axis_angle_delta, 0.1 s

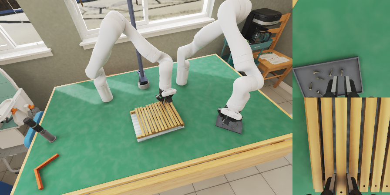R 297 100 79, -6 0 -100, 7 -100 0, 15. L 545 409 72, -6 7 -100, -77 -64 0, 11. Camera 908 -95 795, -69 8 -72, 21 97 -10

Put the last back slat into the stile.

right position: 0.1 0.0 -0.4; gripper: 0.0
left position: 0.0 0.0 0.0
